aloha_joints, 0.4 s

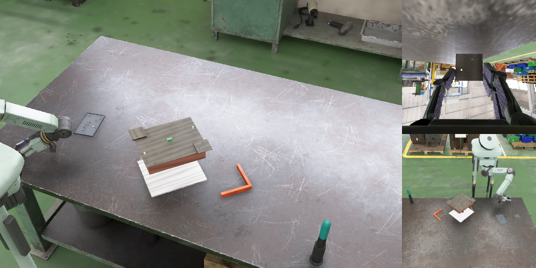R joints -60 112 122 116 97 112 14, 551 283 61, -39 78 -49, -89 -45 0, 58. Torso joints 617. Base. Camera -396 -983 1448, 66 29 -69, 39 -92 -1
[-1.045, 1.955, 2.121, 2.024, 1.688, 1.958, 0.242, 0.49, 0.617, 0.000, 0.000, 0.000]

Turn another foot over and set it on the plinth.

[-1.076, 2.036, 1.929, 2.107, 1.526, 1.948, 0.177, 0.42, 0.617, 0.000, 0.000, 0.000]
